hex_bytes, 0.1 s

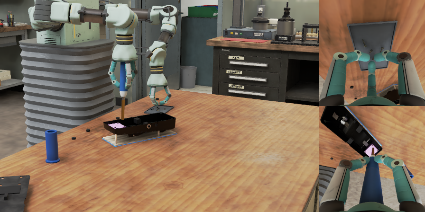R -123 353 1636, 0 100 1, -66 0 -75, 22, tips 0 -15 146, 15 6 146, -22 12 146. L -4 550 2089, 4 99 -13, 100 -3 9, 12, tips 0 14 132, 12 -7 132, -12 -7 133. Base. Camera 576, 0 26 97, 100 0 0

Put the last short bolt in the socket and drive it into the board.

800800800800800800F3F800800800800800800800800800800800800800800800EA0800800800800800800800800800800800800
